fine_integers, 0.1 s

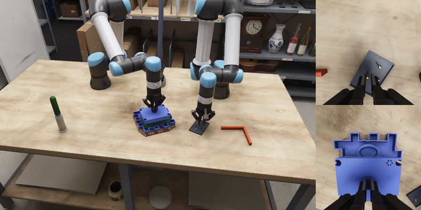R 430 32 112, 1 1 -100, -45 89 0, 7. L 434 300 51, -1 -1 -100, 9 -100 1, 11. Camera 1449 198 917, -79 -11 -60, -14 99 0
42977,3168,11207,-7310,30448,111,723,43380,29966,5057,31326,1434,-117,1124

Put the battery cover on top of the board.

42961,3268,10908,-7304,30431,119,42,43373,29956,5067,31336,1439,-125,1124
